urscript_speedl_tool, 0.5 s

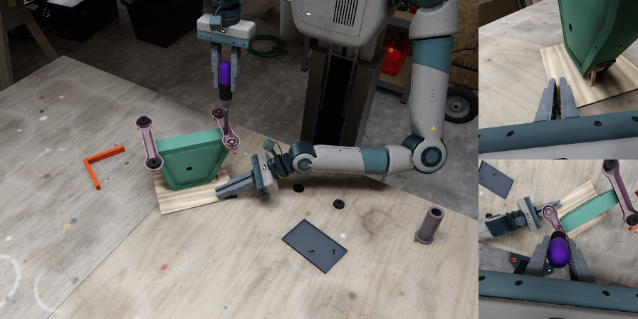R -31 636 924, -2 100 -7, -93 1 38, 33. L -50 954 839, -88 46 -10, -11 1 99, 8. Base. Camera 976, 0 70 72, 100 0 0

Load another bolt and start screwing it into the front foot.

speedl(in_tool([0.004, 0.016, -0.001, 0.09, 0.00, 0.00]), a=5) # right
rq_move(210) # right
speedl(in_tool([0.000, 0.000, 0.000, 0.00, 0.00, 0.00]), a=5) # left
rq_move(237) # left
set_base([0.000, 0.000, 0.000])
